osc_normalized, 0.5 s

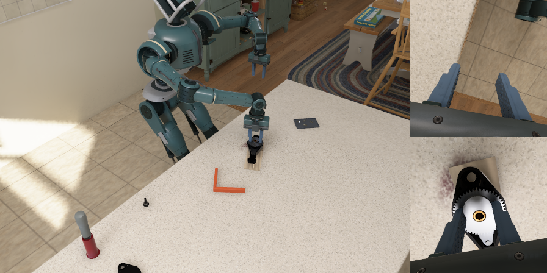R 565 -171 68, -1 1 -100, 94 35 0, 36. L 349 280 132, 0 -1 -100, -100 0 0, 49. Base. Camera 1195 -1485 1199, -45 65 -61, 84 54 -4

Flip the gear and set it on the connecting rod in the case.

[-0.003, -0.004, -0.021, 0.000, 0.000, 0.000, 1.00, 0.000, 0.000, 0.000, 0.000, 0.000, 0.000, 0.11, 0.000, 0.000, 0.000]
